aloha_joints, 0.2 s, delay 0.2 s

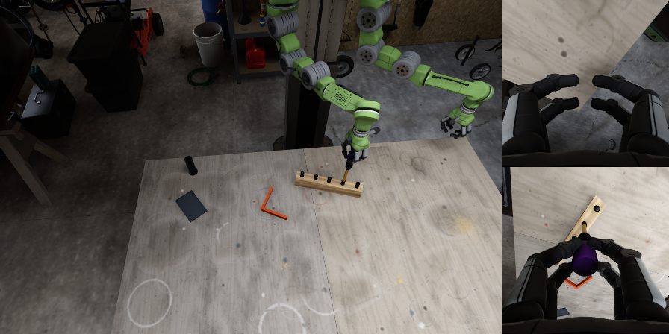R joints -25 36 53 16 48 -132 53, 604 43 267, 1 0 -100, 94 34 1, 7, tips 19 -12 145, 18 11 145, -18 11 145, -18 -13 146. L joints 50 10 64 21 39 -116 20, 409 588 136, -1 0 -100, -86 -51 1, 16, tips 18 16 131, 18 -16 131, -18 -16 131, -18 16 131. Torso joints 750. Base. Camera 1354 -345 1286, -59 -3 -81, 5 100 -7
[0.871, 0.182, 1.112, 0.362, 0.679, -2.033, 0.344, 0.13, 0.018, 0.016, 0.131, 0.018, -0.016, 0.131, -0.018, -0.016, 0.131, -0.018, 0.016, 0.131, -0.430, 0.629, 0.926, 0.284, 0.842, -2.306, 0.927, 0.05, 0.019, -0.012, 0.145, 0.018, 0.011, 0.145, -0.018, 0.011, 0.145, -0.018, -0.013, 0.146, 0.750, 0.000, 0.000, 0.000]

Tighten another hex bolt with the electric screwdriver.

[0.870, 0.183, 1.112, 0.362, 0.678, -2.033, 0.346, 0.13, 0.018, 0.015, 0.131, 0.018, -0.016, 0.131, -0.018, -0.016, 0.131, -0.018, 0.015, 0.131, -0.430, 0.626, 0.917, 0.286, 0.838, -2.299, 0.923, 0.00, 0.017, 0.002, 0.138, 0.025, -0.013, 0.133, -0.011, -0.011, 0.134, -0.011, 0.011, 0.134, 0.750, 0.000, 0.000, 0.000]
